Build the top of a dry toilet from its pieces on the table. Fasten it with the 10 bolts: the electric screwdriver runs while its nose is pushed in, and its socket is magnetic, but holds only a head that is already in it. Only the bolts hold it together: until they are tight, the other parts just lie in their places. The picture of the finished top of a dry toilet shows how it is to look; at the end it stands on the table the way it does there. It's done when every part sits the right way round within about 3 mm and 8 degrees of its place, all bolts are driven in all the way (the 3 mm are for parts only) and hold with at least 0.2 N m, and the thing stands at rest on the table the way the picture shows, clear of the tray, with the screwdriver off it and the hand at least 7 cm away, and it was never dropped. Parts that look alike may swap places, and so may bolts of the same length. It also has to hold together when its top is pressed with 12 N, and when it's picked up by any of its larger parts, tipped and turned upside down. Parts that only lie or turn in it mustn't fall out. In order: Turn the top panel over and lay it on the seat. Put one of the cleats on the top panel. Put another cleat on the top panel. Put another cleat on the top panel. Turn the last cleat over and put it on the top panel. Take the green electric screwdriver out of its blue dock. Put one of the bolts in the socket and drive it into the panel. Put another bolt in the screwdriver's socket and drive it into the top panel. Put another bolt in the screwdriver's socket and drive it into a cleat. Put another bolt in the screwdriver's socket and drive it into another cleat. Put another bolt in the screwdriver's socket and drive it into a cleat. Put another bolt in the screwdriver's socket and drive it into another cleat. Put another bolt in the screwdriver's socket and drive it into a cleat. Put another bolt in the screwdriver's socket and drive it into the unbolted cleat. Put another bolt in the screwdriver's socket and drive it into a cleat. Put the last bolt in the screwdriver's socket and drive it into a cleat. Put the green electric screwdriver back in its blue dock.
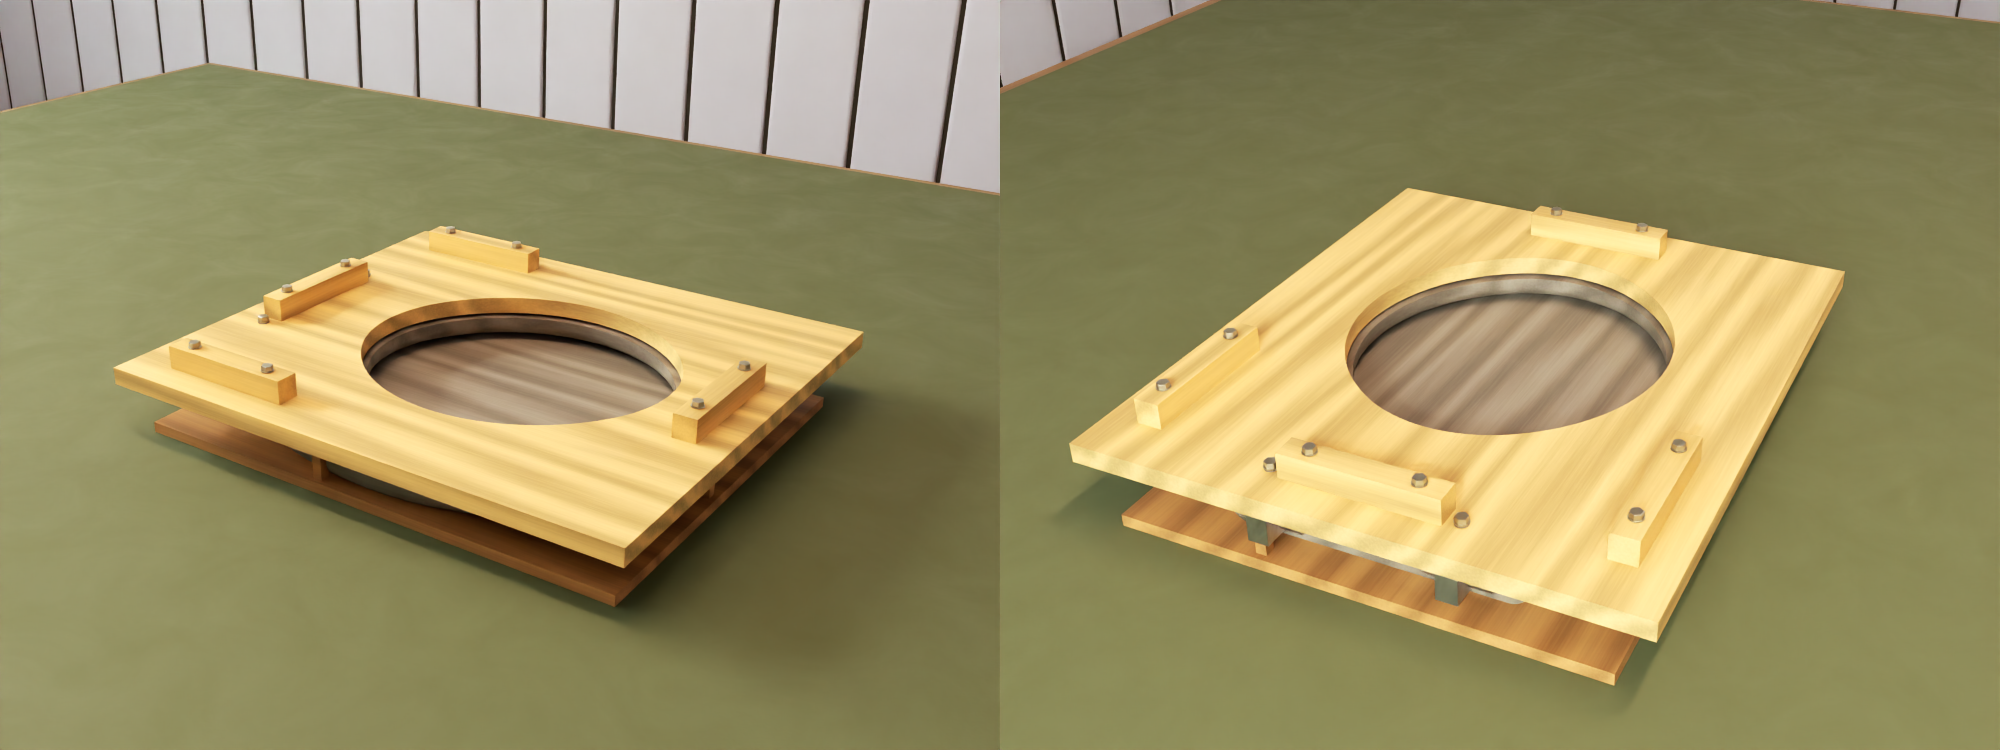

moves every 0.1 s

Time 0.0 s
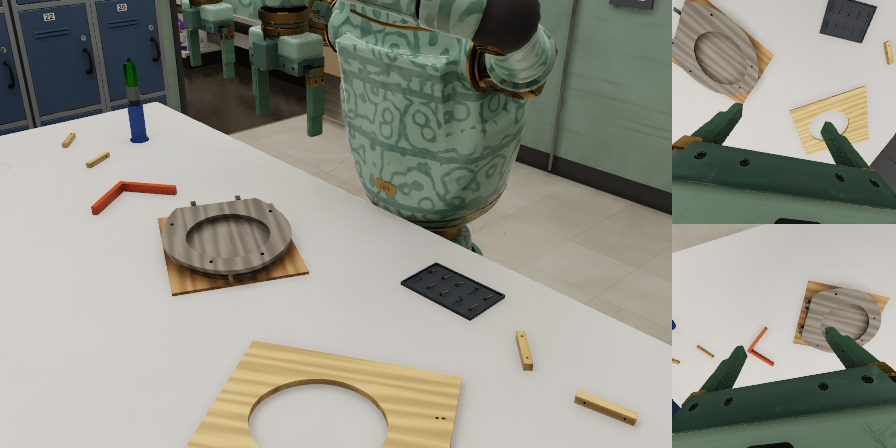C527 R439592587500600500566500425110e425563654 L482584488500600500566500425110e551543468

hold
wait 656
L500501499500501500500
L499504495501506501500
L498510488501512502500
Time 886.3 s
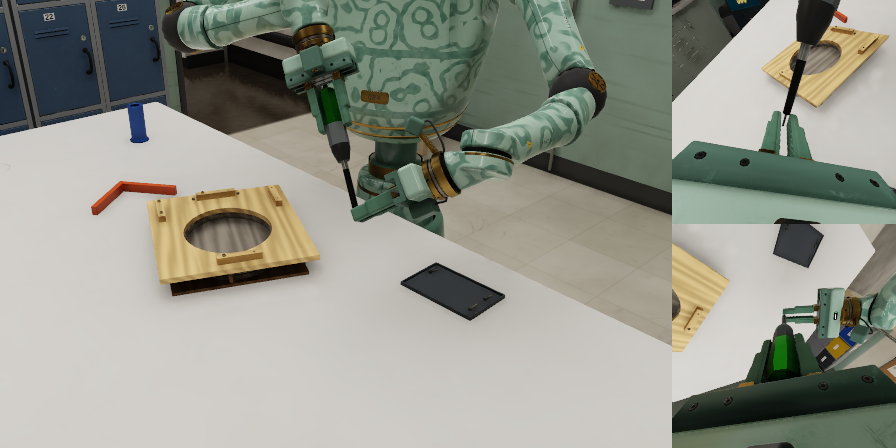C527 R500594509523577440592462486030e430570582 L507621487418553519547545576010e601588531

hold
R500497501 L503498500
R499496502 L506496499
R497495504501500500500 L510494498
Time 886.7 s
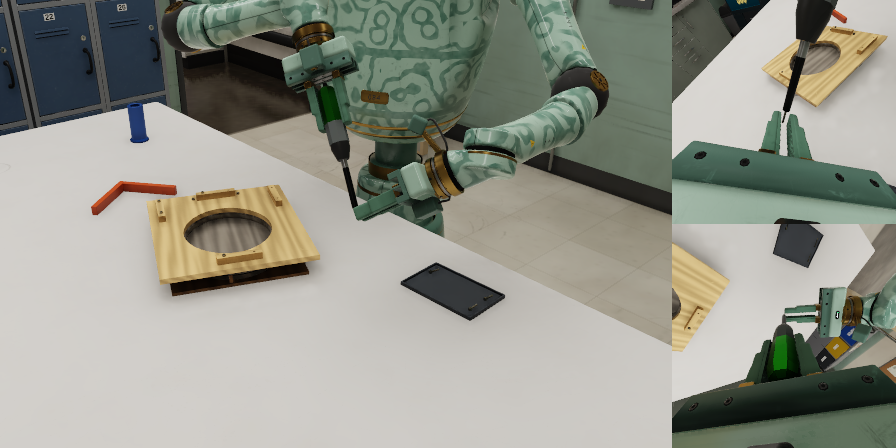C527 R500593509523577440592462486030e430569582 L509621487417553519547545576010e602587531

R494496504502500501500 L514494498498501499500
R488498503505500502500 L516496498495503497500
R482502500509500504500 L516500499492505496500
R476505497513500505500 L515505499489507495500
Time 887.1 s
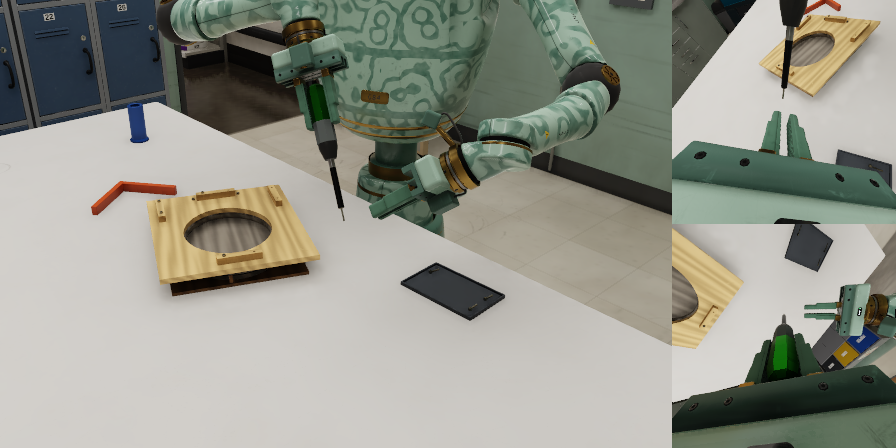C527 R495593510520582447593466483030e428566582 L514619486420557518551548571010e606585531

R472508495515500506500 L514510500488509494500
R469509495516501507500 L513511500487510493500
R469509495516501507500 L513512501487510493500
R469508495516500507500 L512512501487510493500
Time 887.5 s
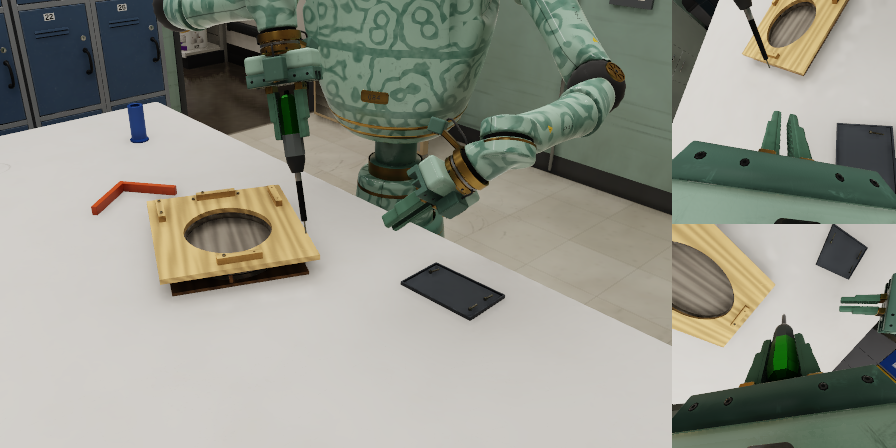C527 R482598508511595470595481476030e428559579 L521625486429568517565555552010e608584531

R469507495516500507500 L513512500487511493500e501501502
R470506496516500507500 L513511500487511493500
R471507497515500507500 L513511500488511493500
R477509497512500505500 L513512501489512493500
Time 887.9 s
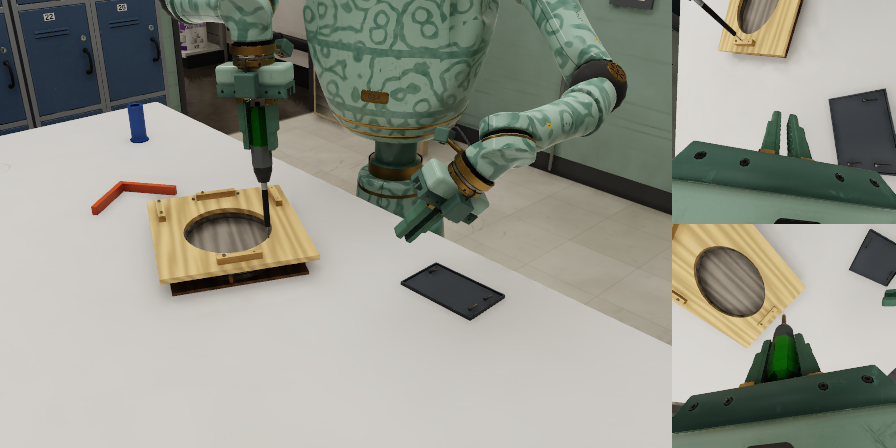C527 R469602506503600493596496474030e432553574 L526630486439578514577556530010e609584531

R483511498509500504500 L513511500489512493500
R490513500505500503500 L514511500489512492500
R496511501 L514510500490513492500
R499508501 L514510500490513492500
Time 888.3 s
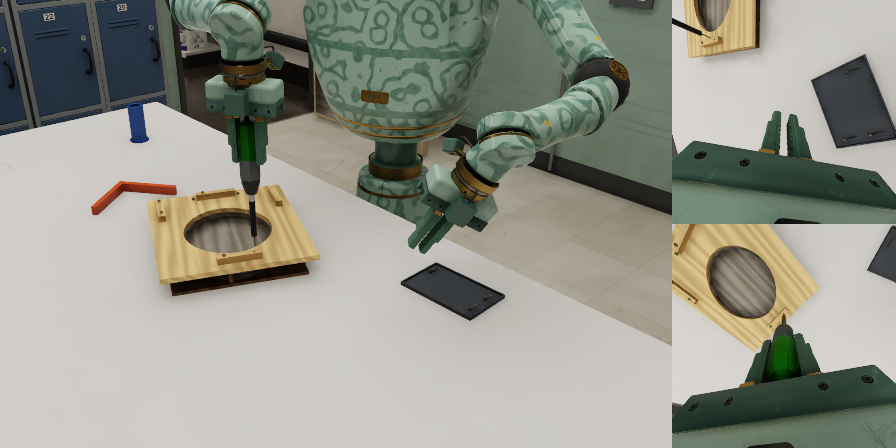C527 R466607506500600499596500473030e435554572 L531635486450586512586550506010e610584531

R499504500 L514510500491513492500
L514510500491514492500
L514510500491514492500
L514509500492514492500
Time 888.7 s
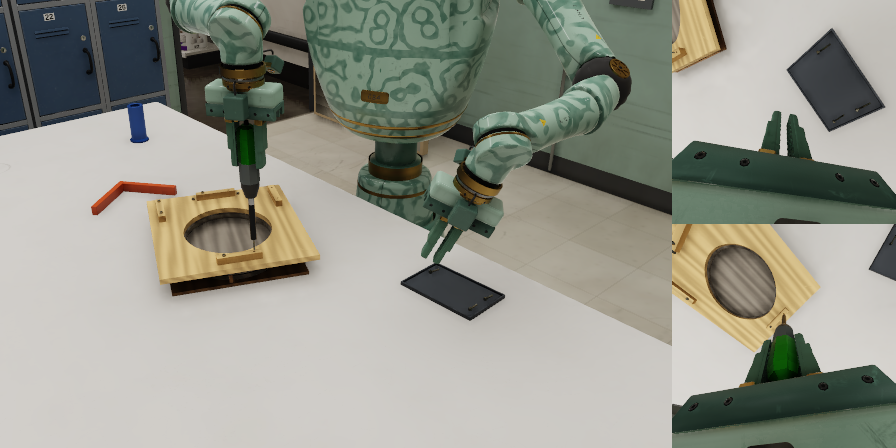C527 R465608505500600499596500473030e435555572 L536639486460591509590541486010e610583531

L514509500493514492500
L515509500493514492500
L515509500493514492500
L515509500494514491500
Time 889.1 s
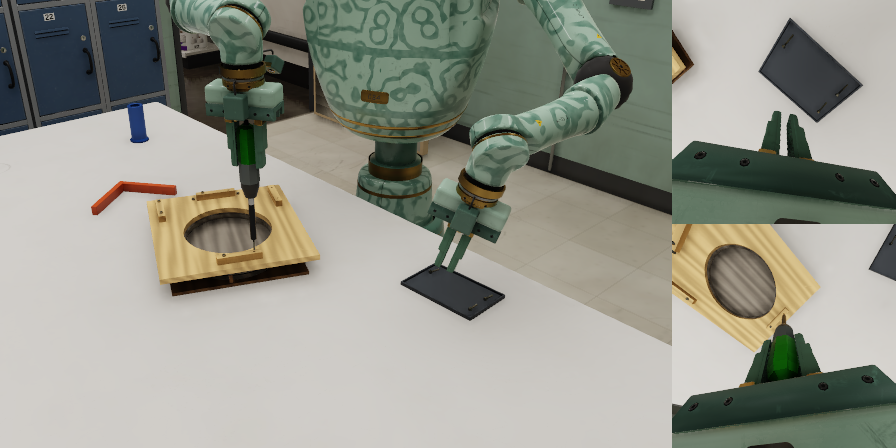C527 R465608505500600499596500473030e435555572 L543643485474596506588526461010e611583530

L515508500494515491500
L514508500495515491500
L515508500496515491500
L514507500496515491500
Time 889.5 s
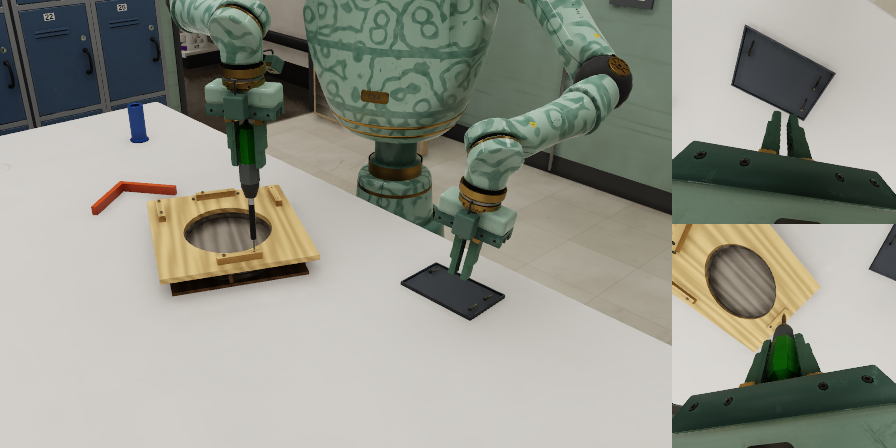C527 R465608505500600499596500473030e435555572 L549647485486599504581514444010e610582530

L514508501496515491500
L512510500497513492500
L511513500498510494500
L507516500498507496500
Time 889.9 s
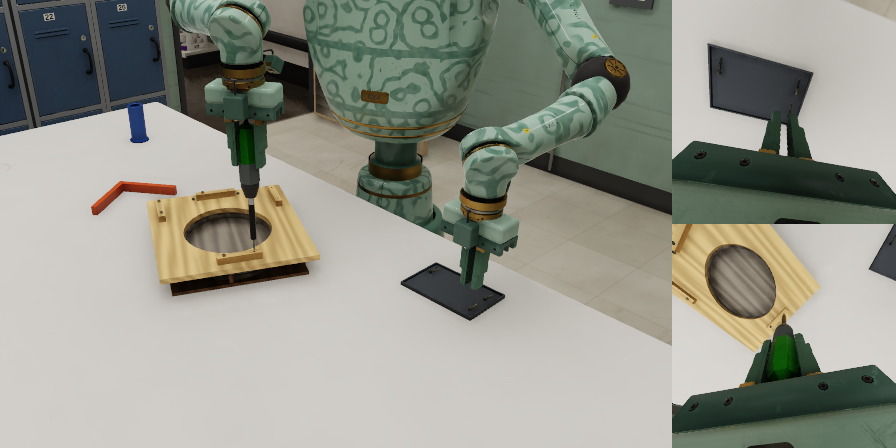C527 R465608505500600499596500473030e435555572 L554652485498600501569502428010e609583530

L504519501499504497500
L502517501
L501514501
L501508501
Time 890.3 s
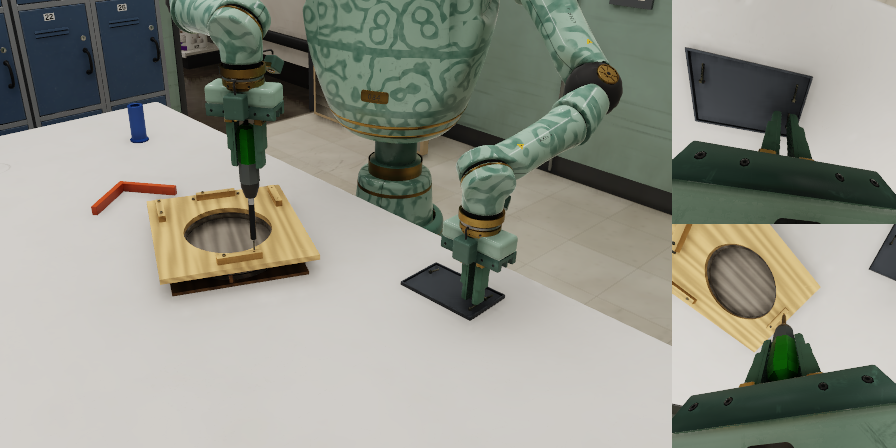C527 R465608505500600499596500473030e435555572 L555659485500600501568501426010e607585531

L500504500
L499502500
L499502501
L499501502
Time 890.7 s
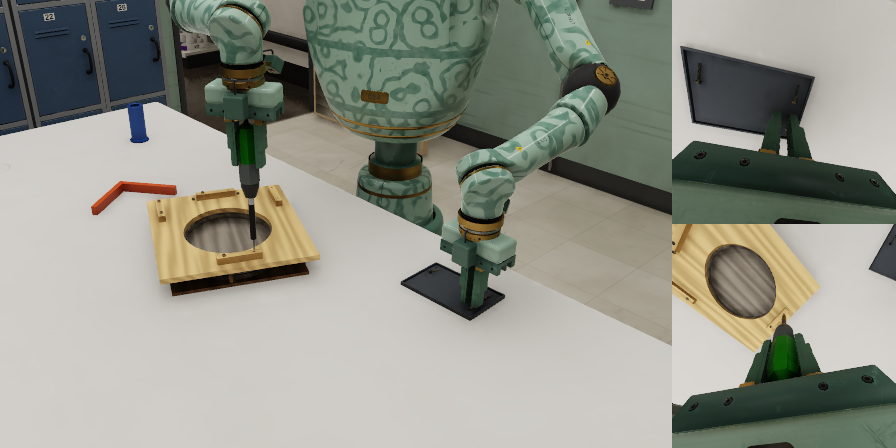C527 R465608506500600499596500473030e435555572 L555660485500600500568500426010e606586531

L498501503
L496501504
L495501505
L497500504
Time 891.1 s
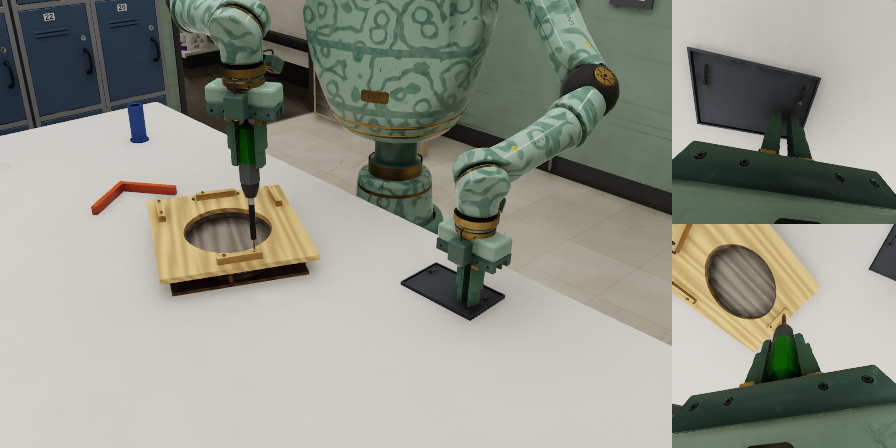C527 R465608506500600499596500473030e435555572 L553660486500600500568500426010e606586532

L499499502
L500497499
L500496498
L499494496
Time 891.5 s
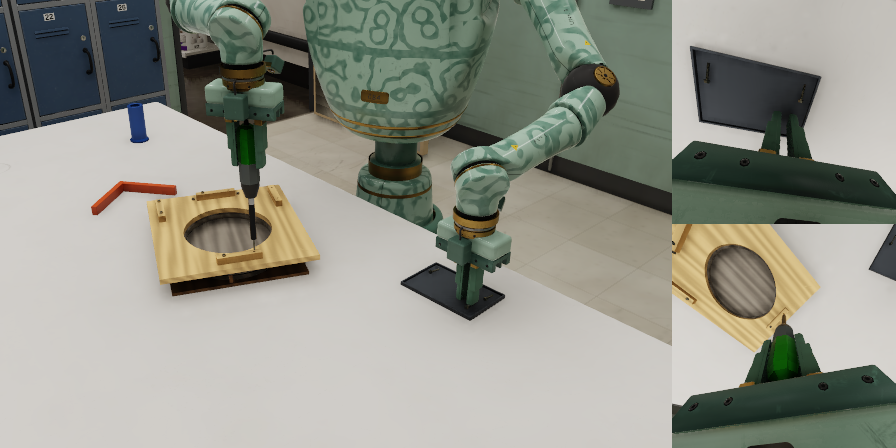C527 R465608505500600499596500473030e435555572 L553659486500600500568500426010e606586531

L499494494
L499495493
L499496493
L499497494
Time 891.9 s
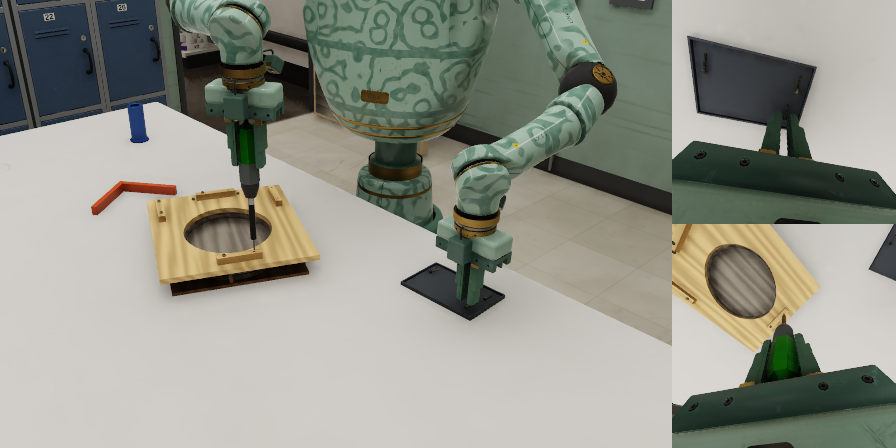C527 R465608505500600499596500473030e435555572 L553657483500600501568501426010e605585530

L499498496
hold
L500499500
hold
hold
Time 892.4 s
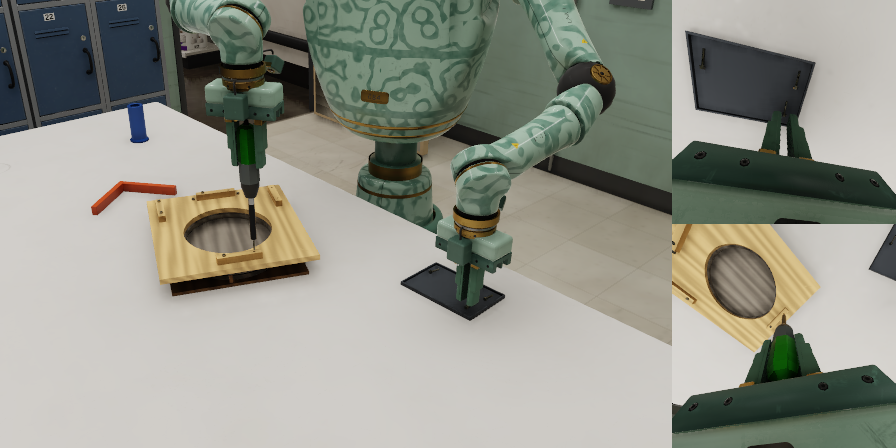C527 R465608505500600499596500473030e435555572 L552657482500600500568500426010e604585530

hold
hold
hold
hold
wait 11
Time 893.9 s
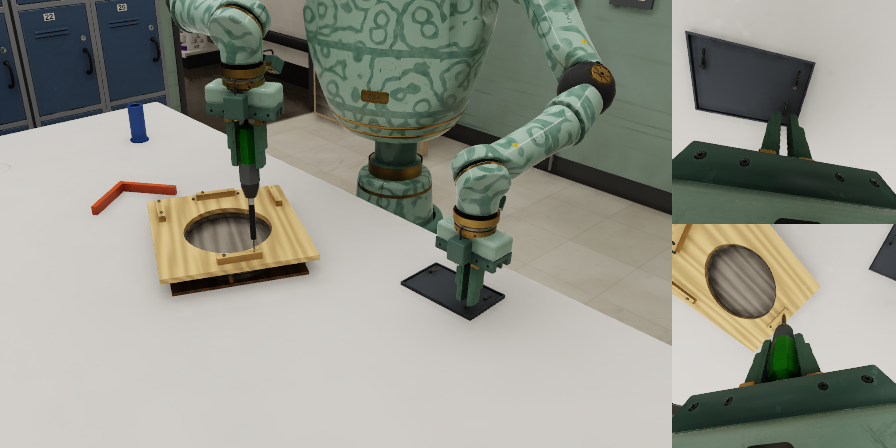C527 R465608505500600499596500473030e435555572 L552657482500600500568500426010e604585530

hold
hold
hold
hold
hold
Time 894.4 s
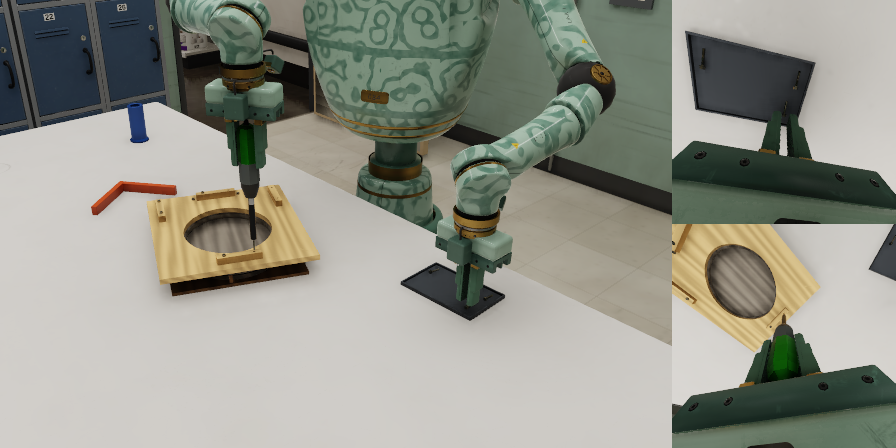C527 R465608505500600499596500473030e435555572 L552657482500600500568500426010e604585530

hold
hold
hold
hold
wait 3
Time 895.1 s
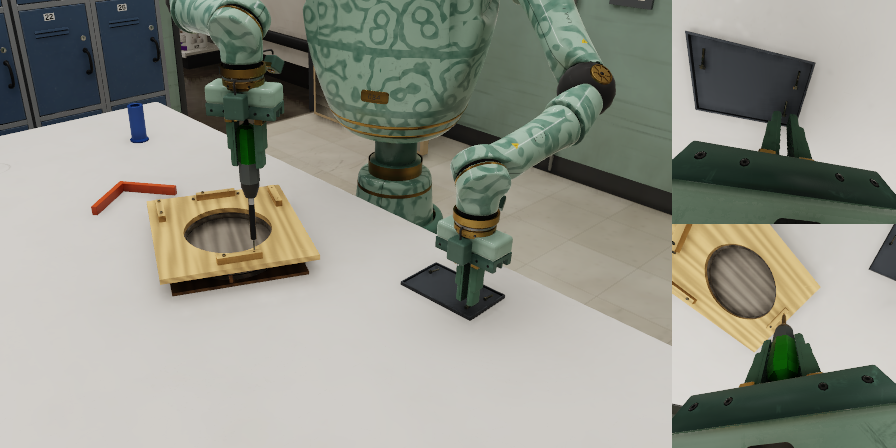C527 R465608505500600499596500473030e435555572 L552657482500600500568500426010e604585530

hold
hold
hold
hold
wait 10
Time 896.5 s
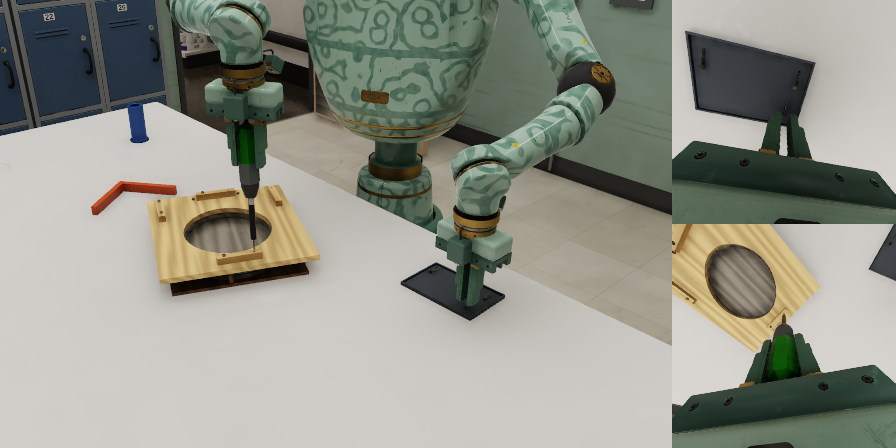C527 R465608505500600499596500473030e435555572 L552657482500600500568500426010e604585530

hold
hold
hold
hold
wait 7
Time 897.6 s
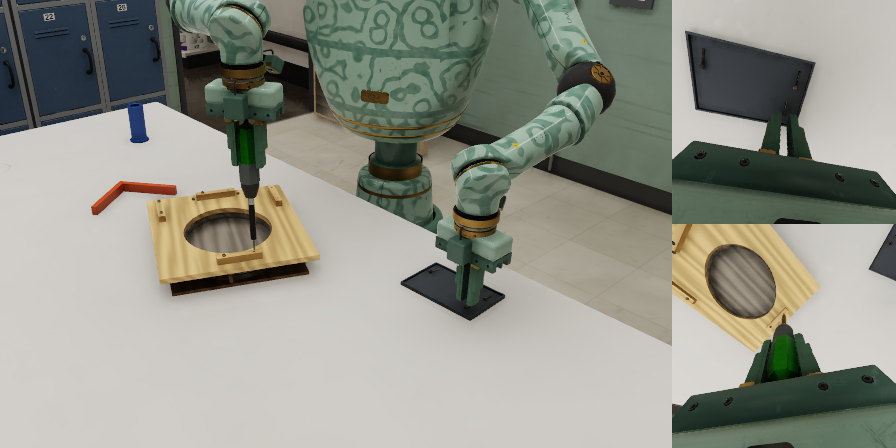C527 R465608505500600499596500473030e435555572 L552657482500600500568500426010e604585530

hold
hold
hold
hold
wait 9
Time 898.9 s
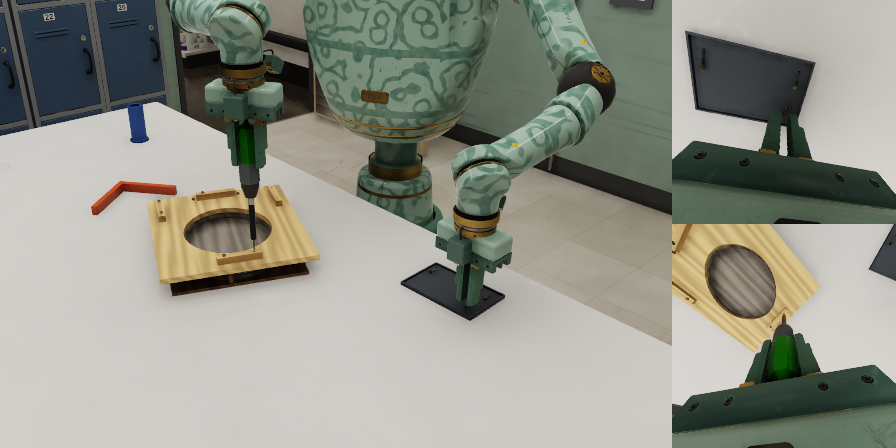C527 R465608505500600499596500473030e435555572 L552657482500600500568500426010e604585530

hold
hold
hold
hold
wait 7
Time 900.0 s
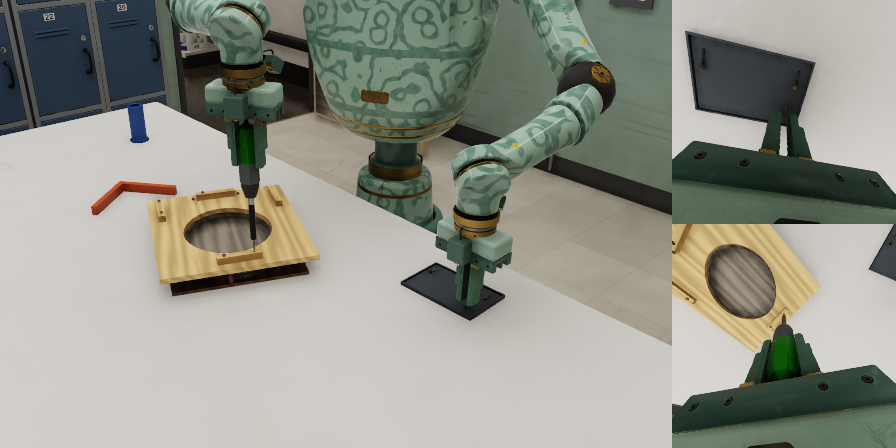C527 R465608505500600499596500473030e435555572 L552657482500600500568500426010e604585530

hold
hold
hold
hold
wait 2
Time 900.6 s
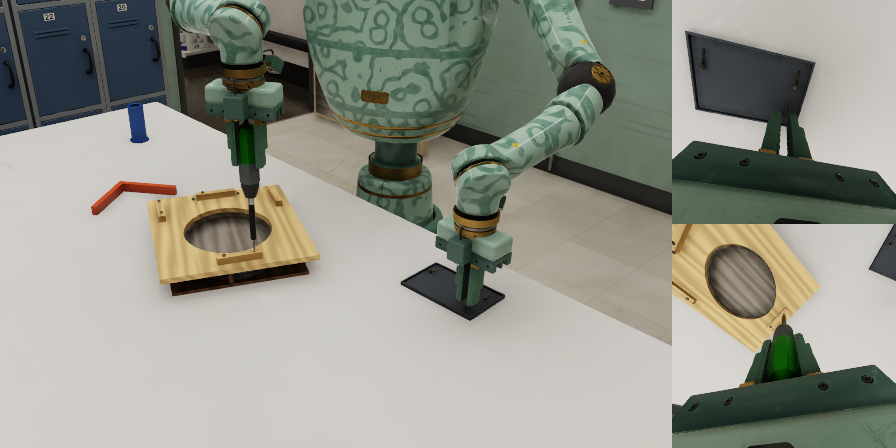C527 R465608505500600499596500473030e435555572 L552657482500600500568500426010e604585530

hold
hold
hold
hold
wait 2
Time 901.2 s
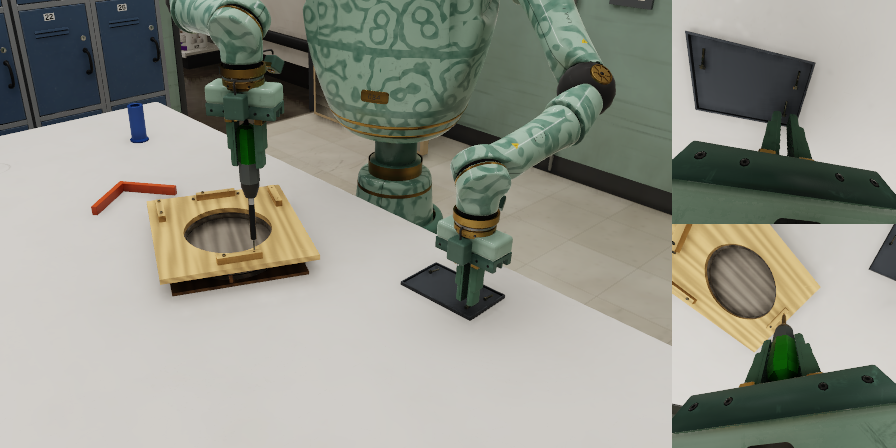C527 R465608505500600499596500473030e435555572 L552657482500600500568500426010e604585530

hold
hold
hold
hold
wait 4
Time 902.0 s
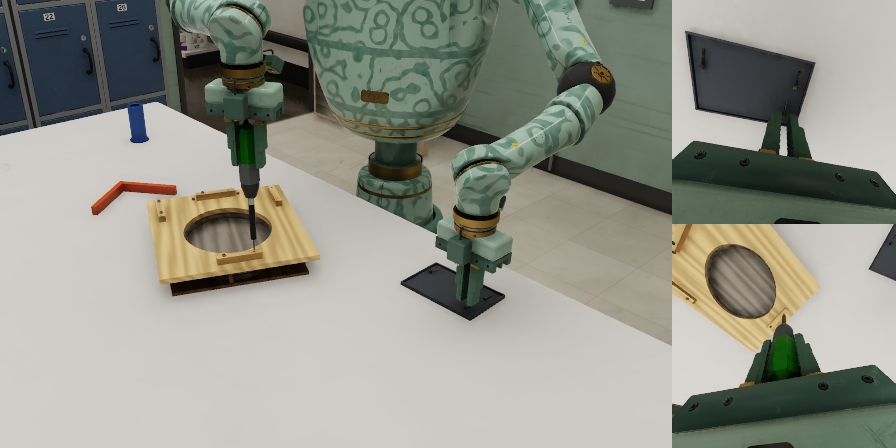C527 R465608505500600499596500473030e435555572 L552657482500600500568500426010e604585530

hold
hold
hold
hold
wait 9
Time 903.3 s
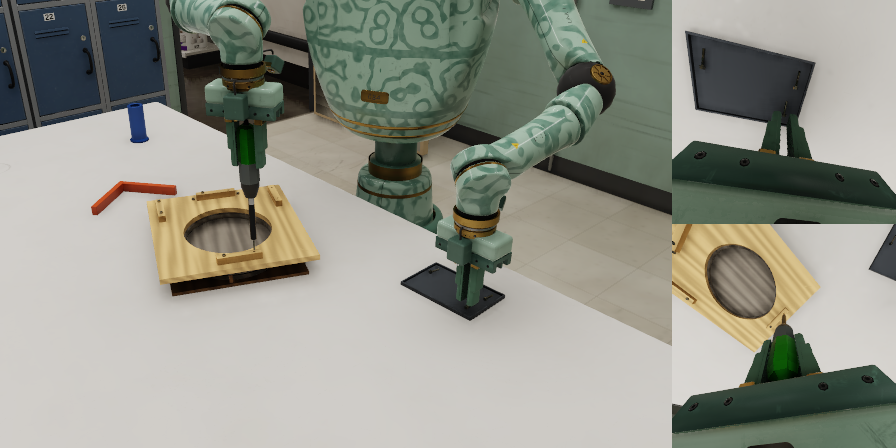C527 R465608505500600499596500473030e435555572 L552657482500600500568500426010e604585530

hold
hold
hold
hold
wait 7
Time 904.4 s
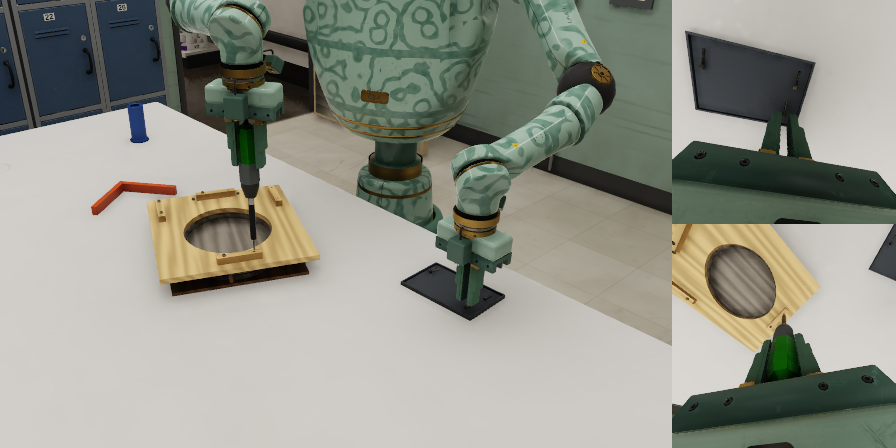C527 R465608505500600499596500473030e435555572 L552657482500600500568500426010e604585530

hold
hold
hold
hold
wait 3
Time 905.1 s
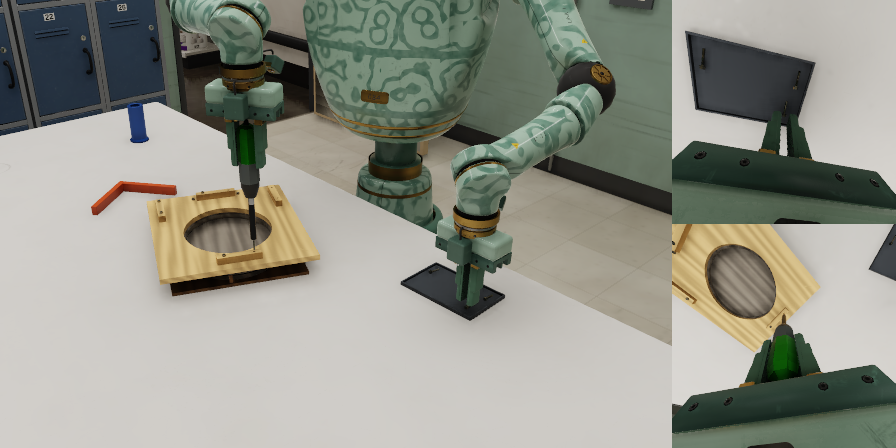C527 R465608505500600499596500473030e435555572 L552657482500600500568500426010e604585530

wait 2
L501500501
R500499501 L502500503500499500500
R500500502 L504501504500498500500
L504501505
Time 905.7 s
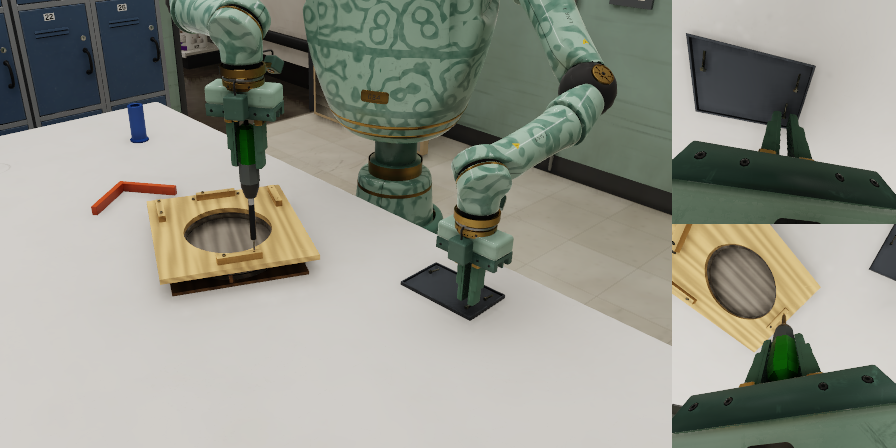C527 R465608506500600499596500473030e435555572 L553657483500600500568500427010e605585530

R500500501 L504501505499498500500
R500500501501500500500 L504501504499498500500
R501501501 L503502503
L501503502
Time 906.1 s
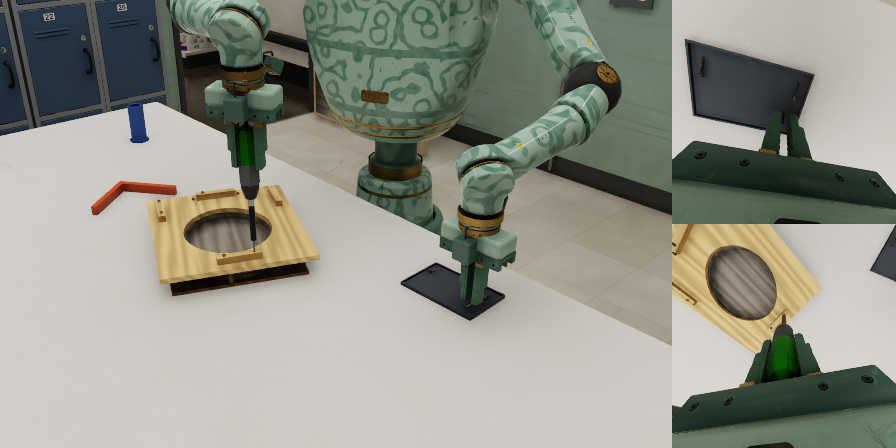C527 R465609506500600500596500473030e435555572 L555658484500600500570500429010e607585531

R500500501 L500504501
R500501501 L500504500
L500503500
R500502501 L500503500
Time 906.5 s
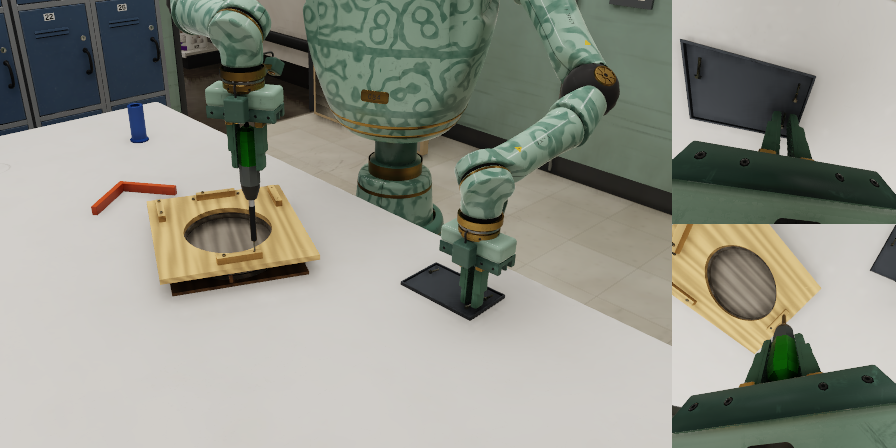C527 R465609506500600500596500473030e435555572 L555660484500600500570500429010e606586531

R500503500 L500503500
R500499500 L500499500
hold
R500499501
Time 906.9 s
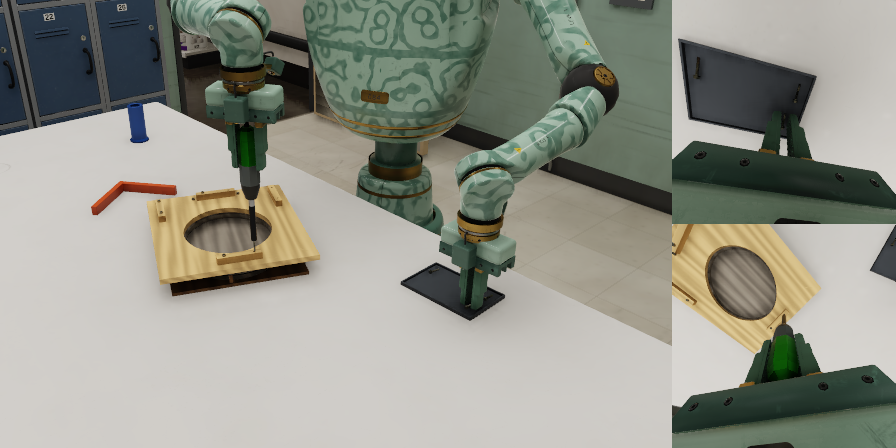C527 R465609506500600500596500473030e436555572 L555660484500600500570500429010e606586531

hold
hold
hold
hold
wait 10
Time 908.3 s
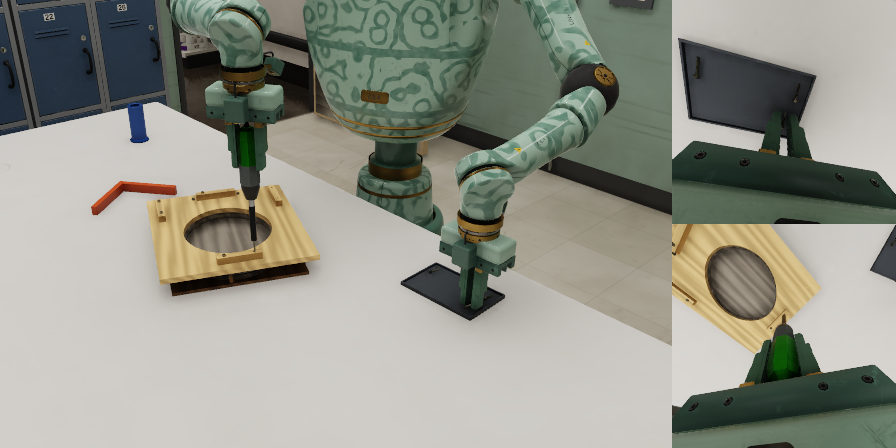C527 R465609506500600500596500473030e435555572 L555660484500600500570500429010e606586531

hold
hold
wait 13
R500498500
hold
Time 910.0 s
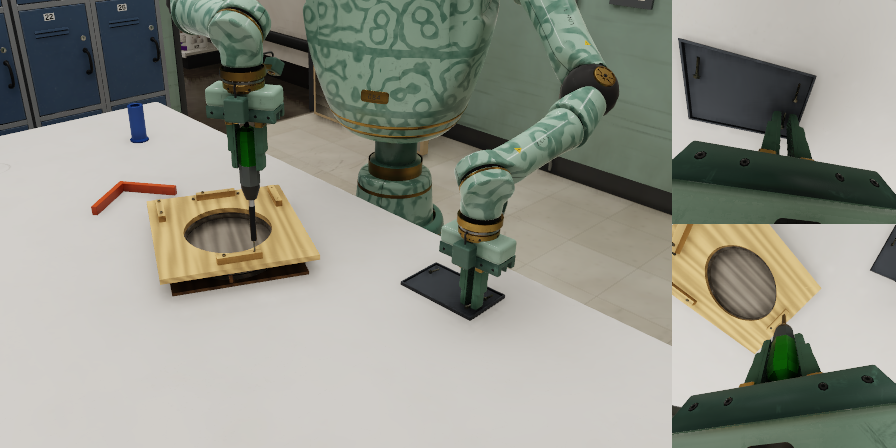C527 R465609506500600500596500473030e435555572 L555660484500600500570500429010e606586531

R501497500
R501496500
R500496500
R500497500
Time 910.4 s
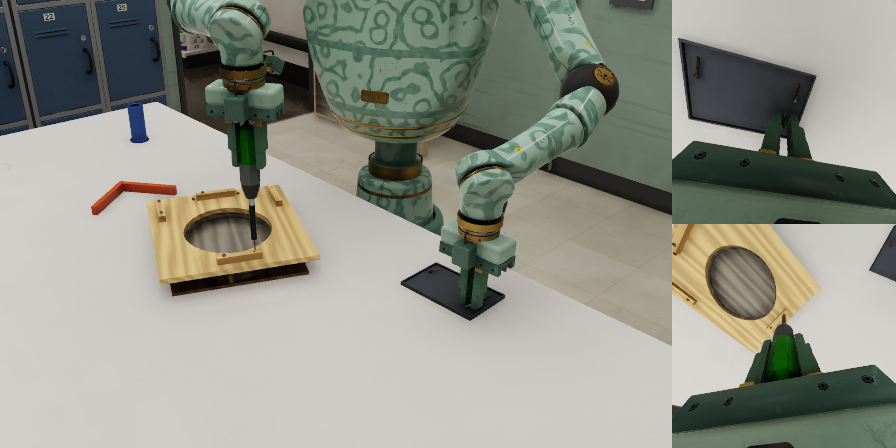C527 R466608506500600500596500473030e436555572 L555660484500600500570500429010e606586531

R500498500
R500498500
hold
hold
hold
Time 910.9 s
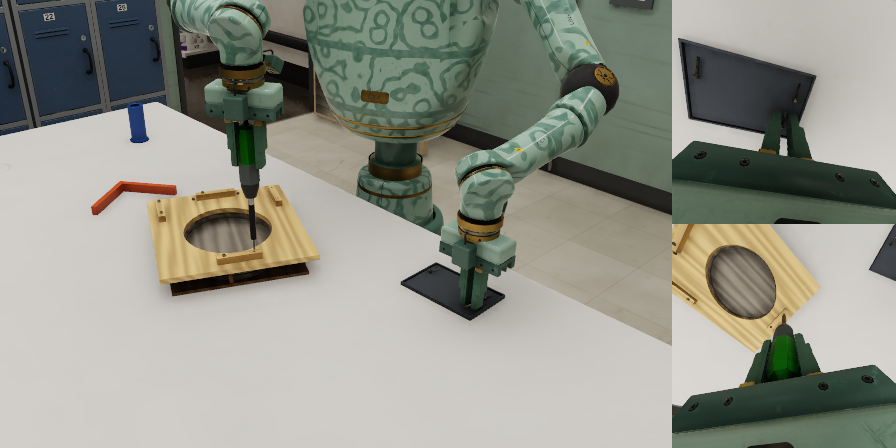C527 R465608505500600500596500473030e436555572 L555660484500600500570500429010e606586531

hold
hold
hold
hold
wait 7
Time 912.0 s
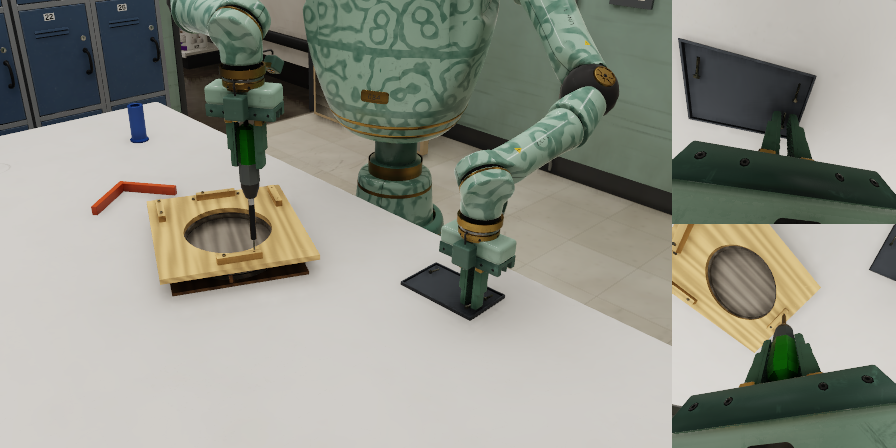C527 R465608505500600500596500473030e436555572 L555660484500600500570500429010e606586531

hold
hold
hold
hold
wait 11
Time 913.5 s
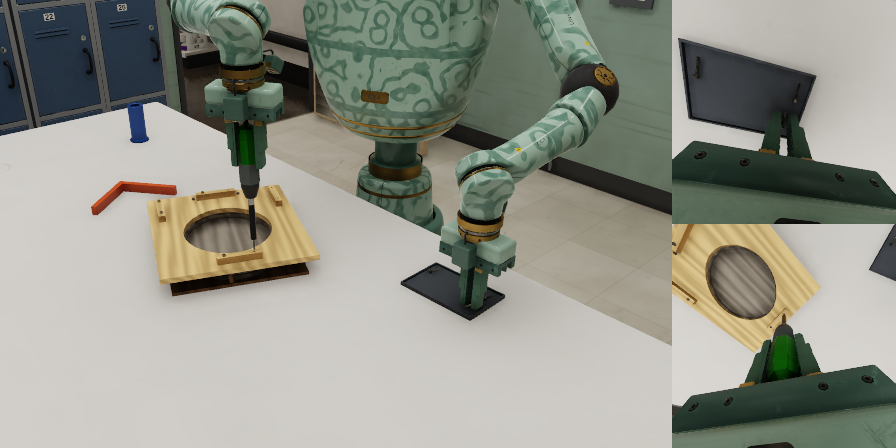C527 R465608505500600500596500473030e436555572 L555660484500600500570500429010e606586531

hold
hold
hold
hold
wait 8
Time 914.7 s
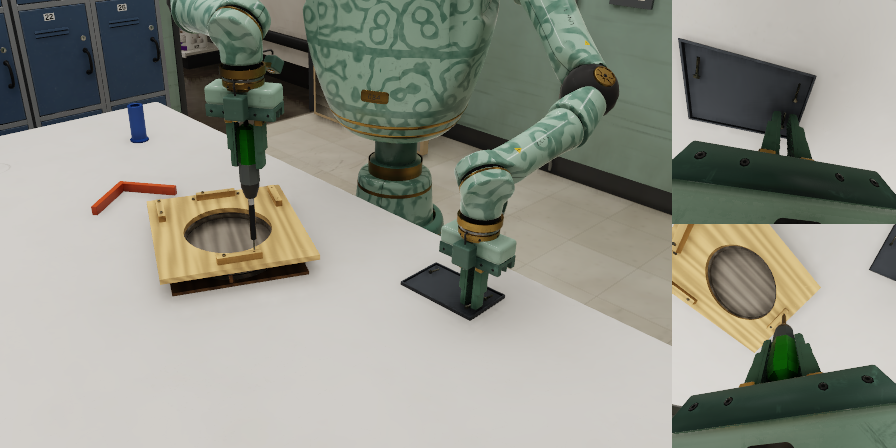C527 R465608505500600500596500473030e436555572 L555660484500600500570500429010e606586531

hold
hold
hold
hold
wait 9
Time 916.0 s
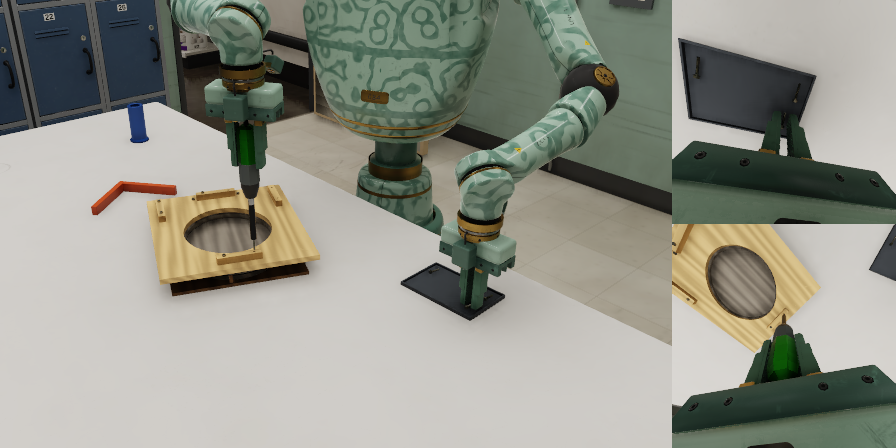C527 R465608505500600500596500473030e436555572 L555660484500600500570500429010e606586531

hold
hold
hold
hold
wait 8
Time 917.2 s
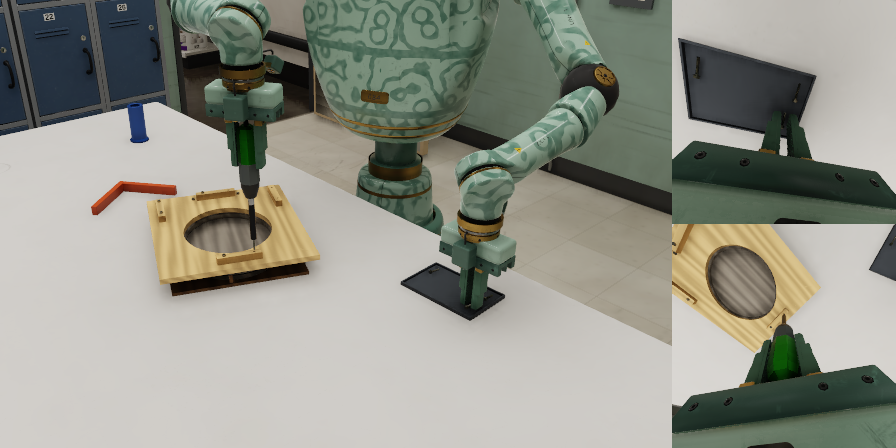C527 R465608505500600500596500473030e436555572 L555660484500600500570500429010e606586531

hold
hold
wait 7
R500500501 L500500501
R500501501 L501501501500499500500
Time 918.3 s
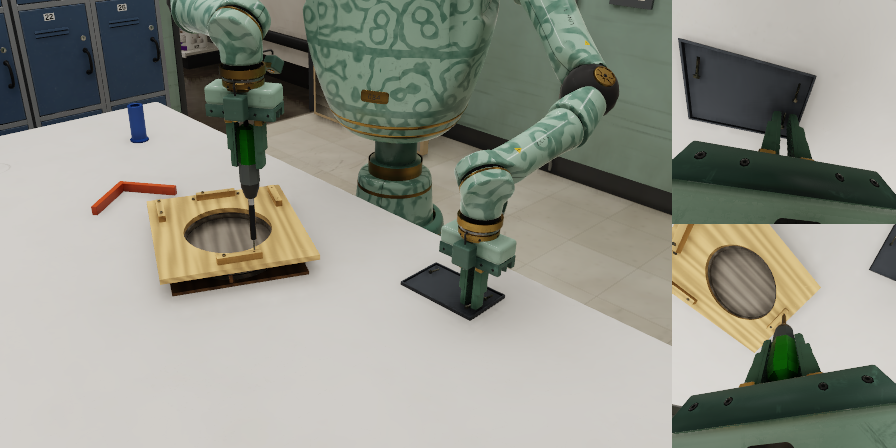C527 R465608505500600500596500473030e436555572 L555660484500600500570500429010e606586531

R500501501
R500501501 L500501501
hold
R500500500
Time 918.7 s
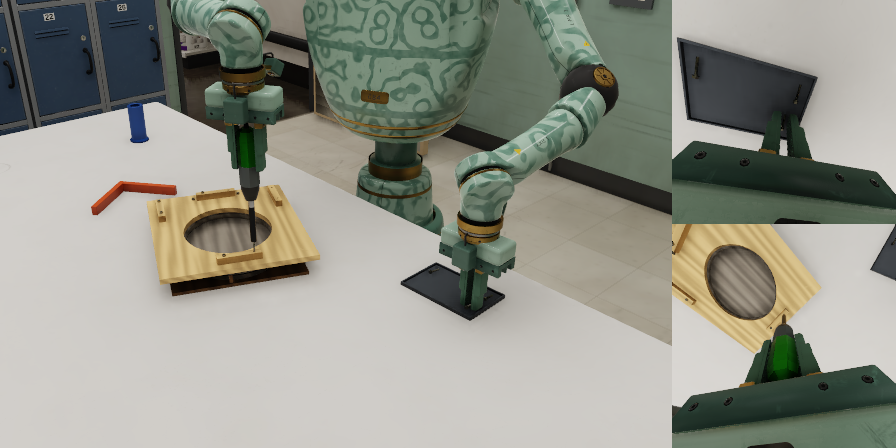C527 R465609506500600500596500473030e436555572 L555661484500600500571500429010e606586531

R500500500
hold
R500500501
R500501501
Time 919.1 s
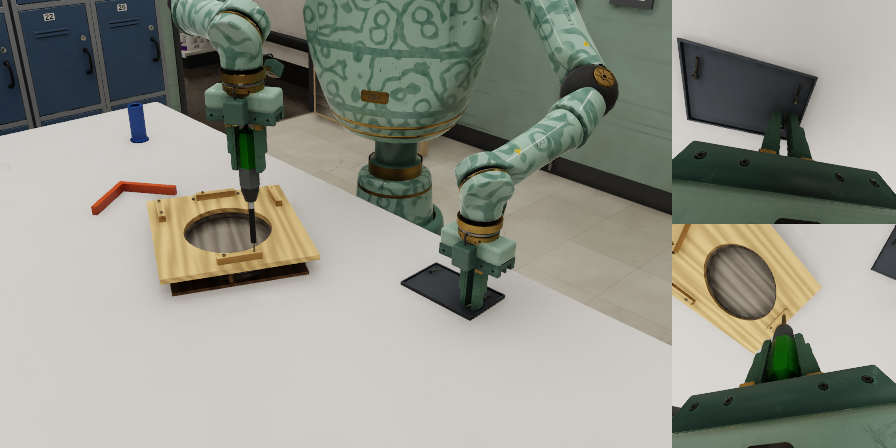C527 R465610505500600500596500473030e436556572 L555661485500600500571500429010e606586531

R500502501
R500503501
R500503501
R501503500
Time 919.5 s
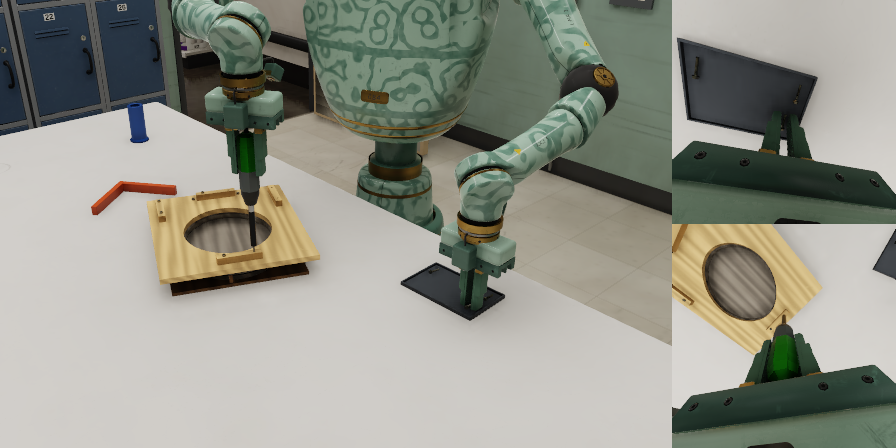C527 R465612506500600500596500473030e436557572 L555661485500600500571500429010e606586531

R501502500
hold
R500499501
hold
